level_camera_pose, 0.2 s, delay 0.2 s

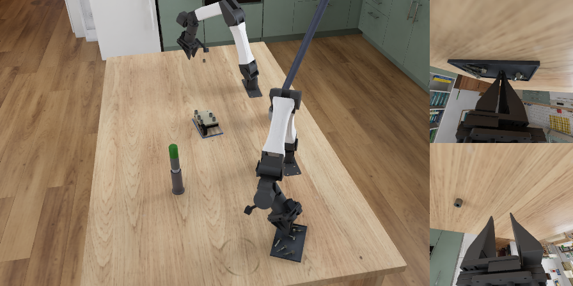R -167 992 2128, -30 93 22, -60 0 -80, 34. L 194 1047 896, 50 77 -40, 63 0 78, 4. Camera 1064, -2 60 80, 100 4 0
R458748782470593522440500420034 L549762474550577460563500578004

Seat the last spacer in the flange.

R471750797475593527426500433034 L548762474550577460563500578000
